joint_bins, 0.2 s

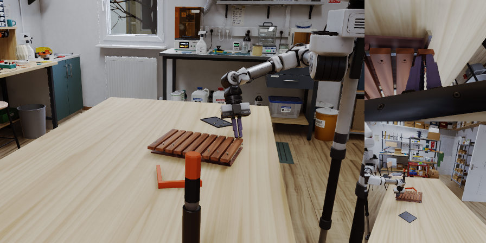R joints 93 90 -107 128 -71 72 107, 518 -86 56, -19 44 -88, -97 -22 10, 6. Torso joints 628. Base. Camera 547 1205 494, 14 -95 -29, -99 -15 1

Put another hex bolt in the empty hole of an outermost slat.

128 128 128 128 128 128 128 48 128 128 128 128
